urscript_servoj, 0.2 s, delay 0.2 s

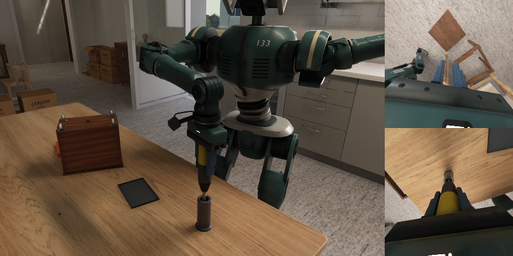R joints 91 0 -98 68 -86 84 93, 489 62 197, 1 -1 -100, -42 -91 1, 37. L joints 45 116 -64 96 -73 73 -87, 240 622 231, -1 -1 -100, 93 36 -1, 20. Torso joints 419. Base. Camera 1066 388 577, -78 -50 -38, -54 84 1
servoj([1.5956, -0.0076, -1.7071, 1.1926, -1.5020, 1.4575, 1.6290]) # right
rq_move(168) # right
servoj([0.7770, 2.0216, -1.1186, 1.6774, -1.2668, 1.2659, -1.5229]) # left
rq_move(209) # left
set_torso([0.419])
set_base([0.000, 0.000, 0.0000])

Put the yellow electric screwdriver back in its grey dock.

servoj([1.5809, -0.0091, -1.7169, 1.1911, -1.5121, 1.4425, 1.6303]) # right
rq_move(253) # right
servoj([0.7775, 2.0226, -1.1197, 1.6782, -1.2664, 1.2649, -1.5234]) # left
